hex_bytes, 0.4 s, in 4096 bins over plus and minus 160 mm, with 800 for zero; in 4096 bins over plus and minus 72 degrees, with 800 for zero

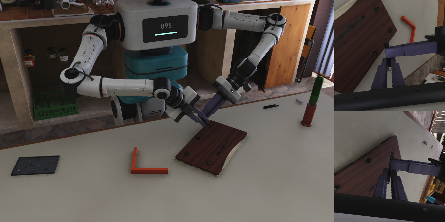R 159 668 1028, 64 71 30, 64 -71 29, 11. L 159 666 1059, -64 70 -30, -64 -71 -29, 11. Base. Camera 774, 1 52 85, 100 -2 0

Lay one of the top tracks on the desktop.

800800800800800800F79800800800800800800CBF800800800
